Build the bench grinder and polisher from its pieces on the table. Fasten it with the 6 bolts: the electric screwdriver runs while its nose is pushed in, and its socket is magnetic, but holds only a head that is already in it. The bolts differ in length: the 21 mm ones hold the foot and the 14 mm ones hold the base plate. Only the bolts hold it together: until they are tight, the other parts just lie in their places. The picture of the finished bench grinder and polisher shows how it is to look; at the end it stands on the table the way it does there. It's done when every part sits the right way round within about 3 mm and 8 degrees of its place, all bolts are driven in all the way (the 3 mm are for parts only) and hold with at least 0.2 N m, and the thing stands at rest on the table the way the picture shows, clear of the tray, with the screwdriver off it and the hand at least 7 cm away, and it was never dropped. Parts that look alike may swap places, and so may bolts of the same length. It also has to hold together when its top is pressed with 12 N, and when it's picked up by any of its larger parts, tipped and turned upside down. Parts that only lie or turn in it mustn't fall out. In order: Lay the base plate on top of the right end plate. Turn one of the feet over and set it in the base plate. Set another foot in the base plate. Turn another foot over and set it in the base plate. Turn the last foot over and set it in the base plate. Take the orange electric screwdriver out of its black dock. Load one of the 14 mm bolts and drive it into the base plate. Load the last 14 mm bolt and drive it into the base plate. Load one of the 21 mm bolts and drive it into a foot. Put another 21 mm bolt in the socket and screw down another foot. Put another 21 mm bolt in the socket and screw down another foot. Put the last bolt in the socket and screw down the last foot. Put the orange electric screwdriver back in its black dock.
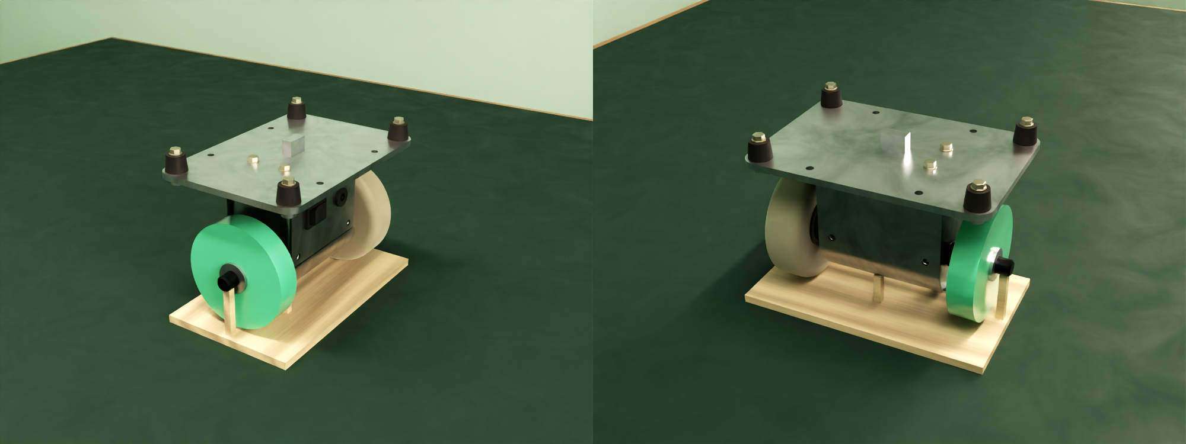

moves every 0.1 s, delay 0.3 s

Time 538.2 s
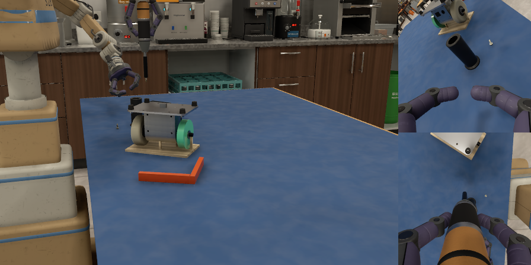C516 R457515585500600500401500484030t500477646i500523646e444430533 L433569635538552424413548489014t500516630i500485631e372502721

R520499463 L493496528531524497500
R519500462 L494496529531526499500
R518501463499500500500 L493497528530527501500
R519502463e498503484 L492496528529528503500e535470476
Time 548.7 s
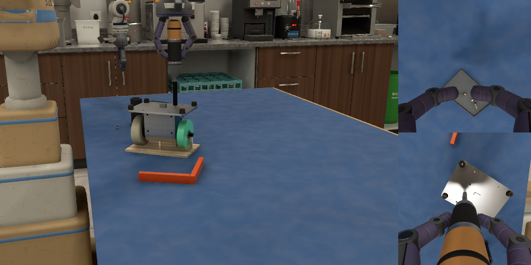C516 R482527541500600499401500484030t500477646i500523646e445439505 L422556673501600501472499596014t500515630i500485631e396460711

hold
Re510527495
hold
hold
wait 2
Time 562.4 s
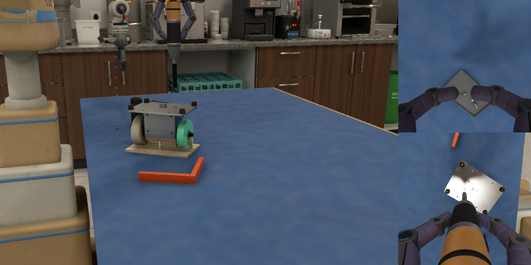C516 R482515541500600499401500484030t500477646i500523646e443435505 L422556673501600501472499596014t500515630i500485631e396460711

B499447500
B500450500
B500457500
B499472500
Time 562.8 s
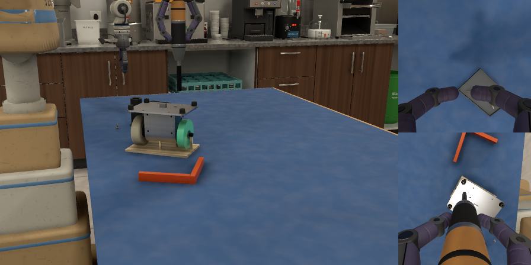C516 R487515525500600499401499484030t500477646i500523646e447435492 L426556657501600501472499596014t500515630i500485631e400460697

B499487499
hold
hold
hold
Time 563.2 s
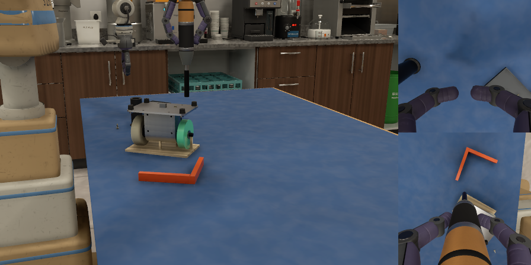C516 R491516510499600500401499484030t500477646i500523646e452435476 L431555642501600502472499596014t500515630i500485631e404461681

hold
hold
hold
R498497501
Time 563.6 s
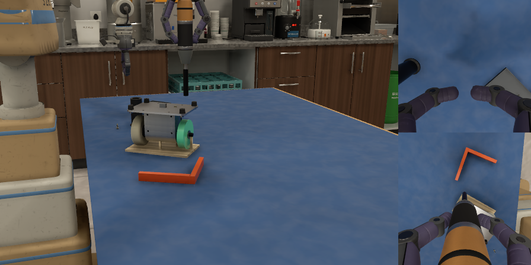C516 R491515511500600499401500484030t500477646i500523646e451435475 L431556642501600501472499596014t500515630i500485631e405461680

hold
hold
hold
hold
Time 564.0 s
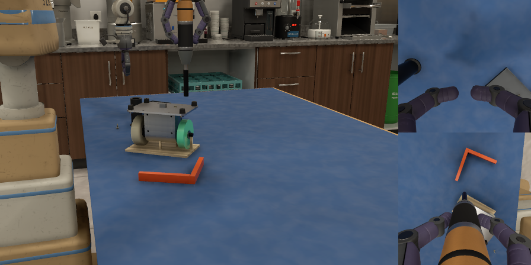C516 R491515510500600499401500484030t500477646i500523646e451435474 L431556642501600501472499596014t500515630i500485631e405460680

hold
L498500498
L498502495500499500500t500499500
L497507485500497500500i500501500
L496513474500496500500t500498500i500503500
L494517464500495500500t500498499i500504498
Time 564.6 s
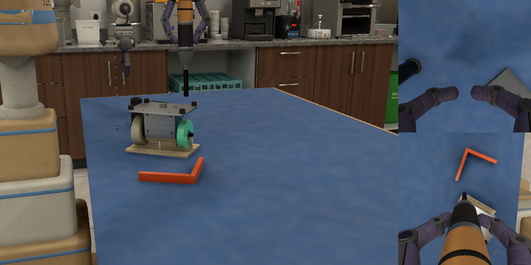C516 R491515510500600499401500484030t500477646i500523646e451435475 L430556642501600501472499596014t500515630i500485631e405461680

L492519459500493500500t500495498i500508496
L493521454500493499500t500492496i500512493
L495521453500493499500t500492496i500512494
L495521454499493500500t500493497i500510495e517520459
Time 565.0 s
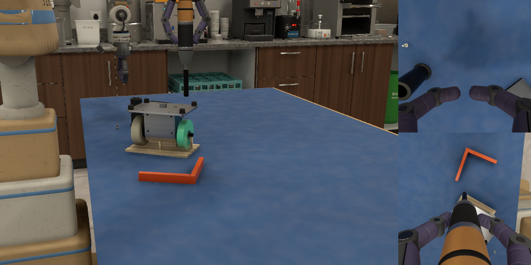C516 R491515510500600499401500484030t500477646i500523646e451435475 L429562630500600501466499594009t500513629i500488630e411465673

L494520455499493500500t500495498i500507497
L494520457499493499500t500492497i500510495
L495520459500494499500t500489494i500514491
L497519470500496499500t500489494i500515490
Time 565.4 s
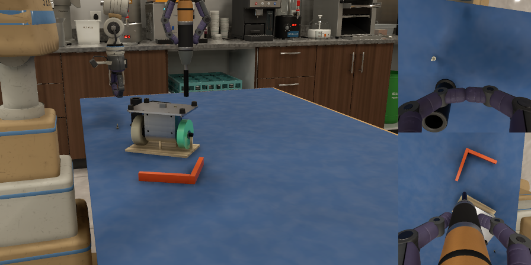C516 R491515510500600499401500484030t500477646i500523646e451435475 L427572610500600501456499590000t500507627i500495627e420474656

L497518482499497499500t500489494i500516490
L497513493i500517489
L498506499
L499501501t500489493i500518488
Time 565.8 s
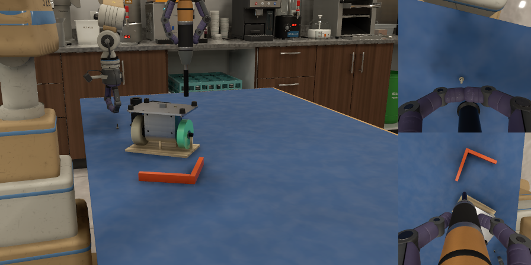C516 R491515510500600500401500484030t500477646i500523646e451435475 L426581594500600502449499586000t500506627i500495628e423483640

L498500501500500500500
L498499501
hold
hold
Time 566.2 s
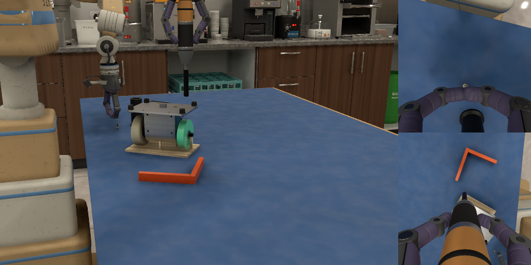C516 R491515510500600499401500484030t500477646i500523646e451435475 L426584593501600501448499586000t500505628i500495629e422487638

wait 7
L499500500
L499503500
L498507500
L498512501
L500513502
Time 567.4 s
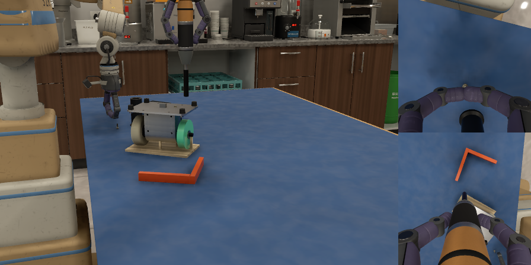C516 R491515510500600499401500484030t500477646i500523646e451435475 L426584593501600501448499586000t500505628i500495629e422487638

L502509502
L503505503
L503502503
L503500503
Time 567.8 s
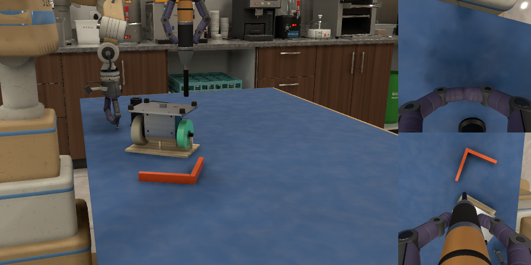C516 R491515510500600499401500484030t500477646i500523646e451435475 L426589593500600501448499586000t500505628i500495629e422490637

L503498503
L503498504
L504499504
L504499504
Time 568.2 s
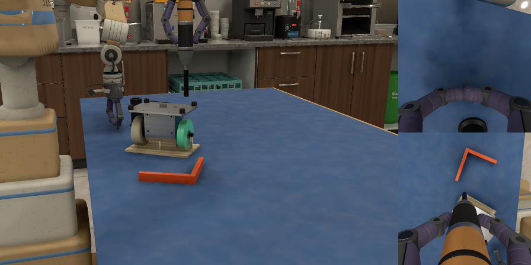C516 R491515510500600499401500484030t500477646i500523646e451435475 L428591594500600501448499586000t500505628i500495629e421491638

L503497503
L502492502t500490493i500516489
L502484502t500497497i500508495e503487501
L501481502t500506501i500496501
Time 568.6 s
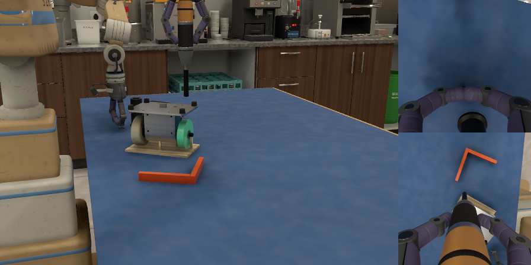C516 R491515510500600499401500484030t500477646i500523646e451435475 L430590596500600501448499586000t500505628i500495629e421491638

L500485501t500509502i500492502
L499491501
hold
Lt500501500
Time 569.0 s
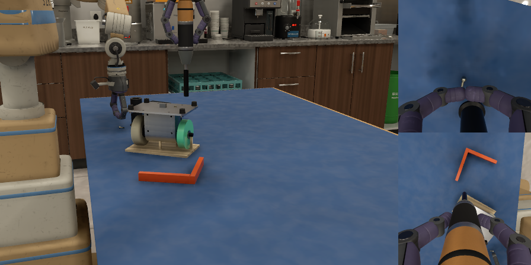C516 R491515510500600500401500484030t500477646i500523646e451435475 L431585596501600501448499586000t500509629i500494629e422486640

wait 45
L499499501
L499501501500502500500
L500505500500505500500
L501512500500510500500
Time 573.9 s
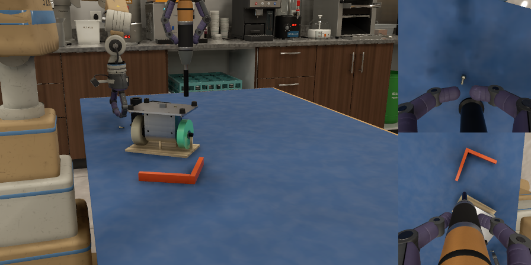C516 R491515510500600499401500484030t500477646i500523646e451435475 L431583596501600501448499586011t500514630i500487631e422485640

L502519501500514500500
L501519501500512499500
L500514501500506499500
L499508501
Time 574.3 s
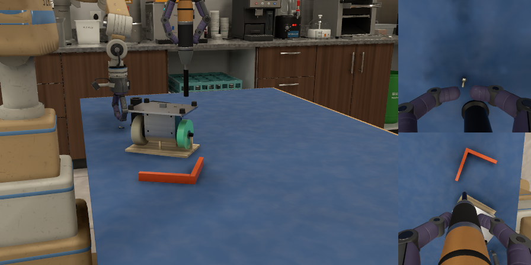C516 R491515510500600499401500484030t500477646i500523646e451435475 L432588596500600501458499591011t500514630i500487631e422486639

L499503500499501500500
L499500500
hold
hold
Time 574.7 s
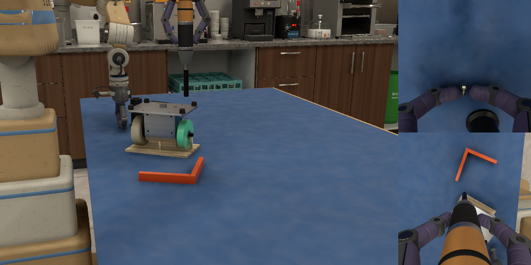C516 R491515510500600499401500484030t500477646i500523646e451435475 L432593596501600501466499594011t500514630i500487631e421490637

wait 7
Lt500494500i500505500
hold
L499500501i500505500
Lt500496500i500505500
Lt500502500i500501500
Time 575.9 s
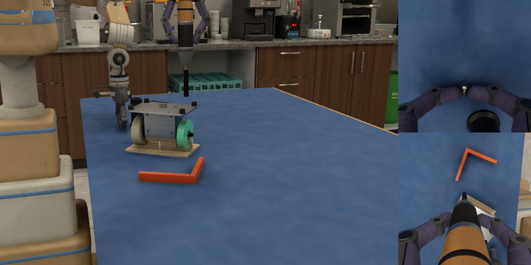C516 R491515510500600499401500484030t500477646i500523646e451435475 L432594596501600501466499594006t500511630i500489631e421491637

Lt500500499i500503498
L498499501t500499498i500504497
Lt500497499i500504498
hold
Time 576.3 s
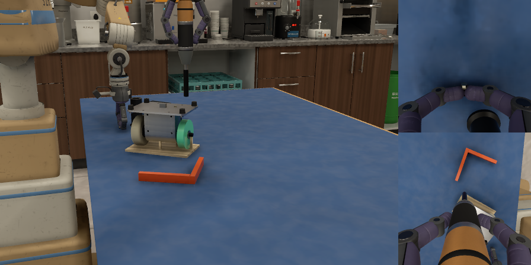C516 R491515510500600500401500484030t500477646i500523646e451435475 L433594596501600501466500594000t500509630i500492631e421491637

L499499500t500497499
Lt500497498i500505498
Lt500496498i500506497
Li500507497
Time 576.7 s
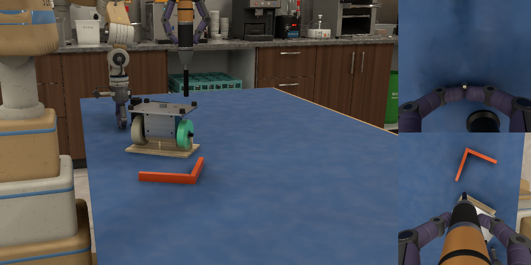C516 R491515510500600499401500484030t500477646i500523646e451435475 L432594597501600501466499594000t500508629i500493630e421491637

Lt500495497i500507496
Li500508496
Lt500494496
hold
hold
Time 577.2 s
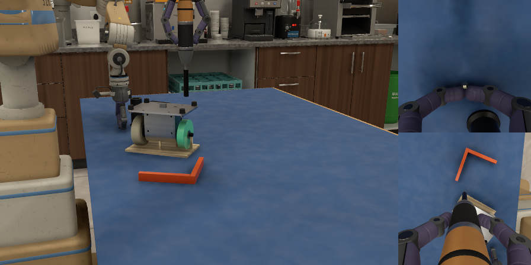C516 R491515510500600500401500484030t500477646i500523646e451435475 L432594596501600501466499594000t500508629i500493630e421491637

hold
Le486534512
hold
L497500505t500495497
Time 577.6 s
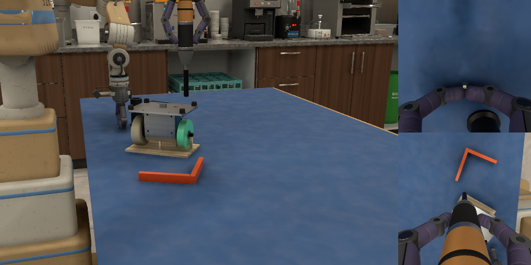C516 R491515510500600499401500484030t500477646i500523646e451435475 L432594596501600501466499594000t500508629i500493630e421491637

L498496502
L498493501
L499491500
L500490501
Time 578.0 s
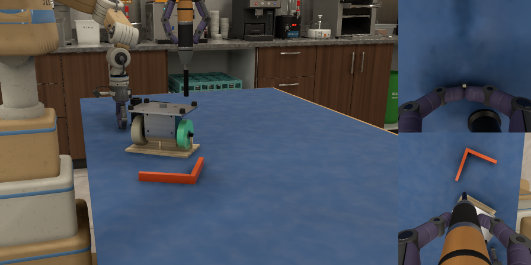C516 R491515510500600499401500484030t500477646i500523646e452435475 L433593596501600501466500594000t500508629i500493630e418499640

L499489501
L498491501
hold
L499498501i500509495
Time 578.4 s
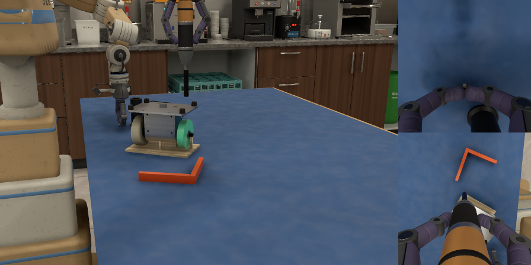C516 R491515510500600499401500484030t500477646i500523646e452435475 L432591596501600501466500594000t500508629i500493630e418497641

hold
L499498500
hold
hold
hold
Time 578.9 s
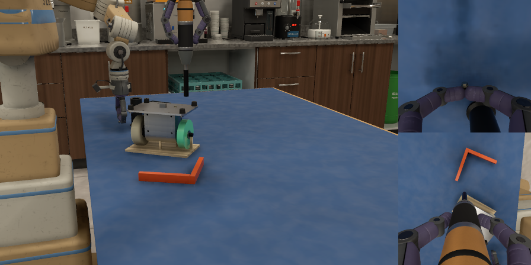C516 R491515510500600499401500484030t500477646i500523646e452435475 L433588596501600501466499594000t500508629i500493630e419496642

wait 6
L498494500
L497488500e505489499
L493478498e508477499
L490470497e509470498
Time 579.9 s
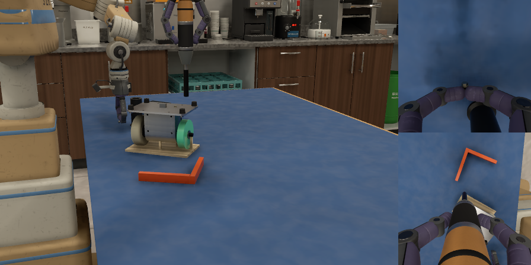C516 R491515510500600499401500484030t500477646i500523646e452435475 L433588596501600501466499594000t500508629i500493630e419496641

L492475498e507475498
L494486500
hold
hold
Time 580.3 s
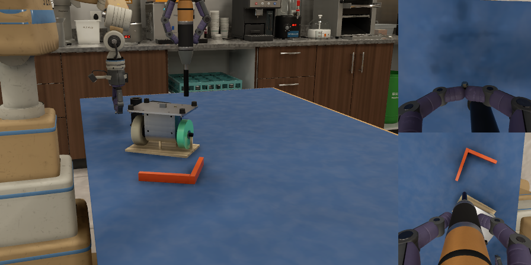C516 R491515510500600500401500484030t500477646i500523646e451435475 L431580595501600501466500594000t500508629i500493630e421488642

hold
hold
hold
hold
B500507500
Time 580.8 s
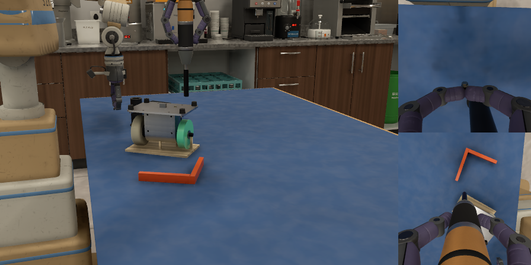C516 R491515510500600499401500484030t500477646i500523646e451435475 L429577595501600501466500594000t500508629i500494630e422485642

B500520500
B500536499
B501546499
Li500509494 B501551499
B501550499
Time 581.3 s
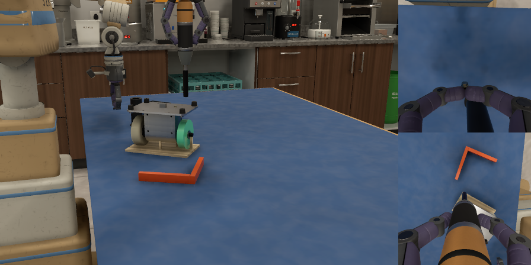C516 R490516513499600500401499484030t500477646i500523646e450435479 L428577598501600501466499594000t500508629i500494630e421485646

B500542499
B500527500
hold
L500498497501500500500
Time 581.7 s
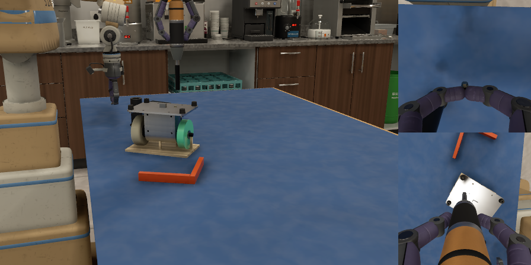C516 R484515534500600499401500484030t500477646i500523646e445435498 L423577619501600500467500594000t500508629i500494630e416485665

hold
hold
hold
hold
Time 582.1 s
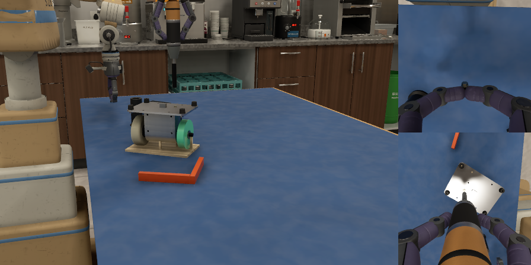C516 R482515540500600499401500485030t500477646i500523646e443435504 L421577625501600500467500594000t500508629i500494630e414485671

hold
hold
hold
hold
